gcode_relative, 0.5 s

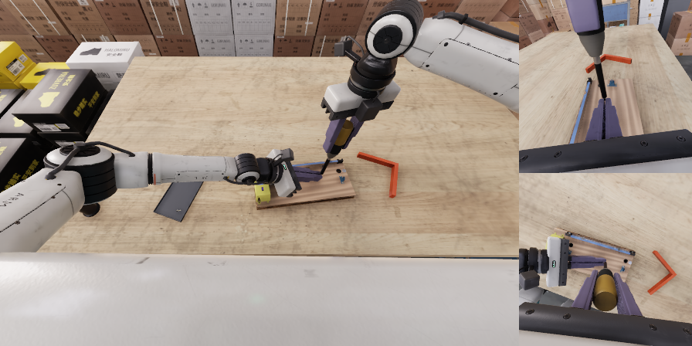R 468 -187 197, 0 0 -100, 28 -96 0, 34. L 464 -173 47, 24 -82 -53, -96 -28 0, 2. Base. Camera 138 1 599, 52 1 -86, 1 -100 0

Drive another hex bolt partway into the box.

T1 G91 G1 X-0.2 Y1.0 Z0.1 A0.0 B0.0 C17.5 S24.3
T2 G91 G1 X0.0 Y0.0 Z0.0 A0.0 B0.0 C0.0 S2.9
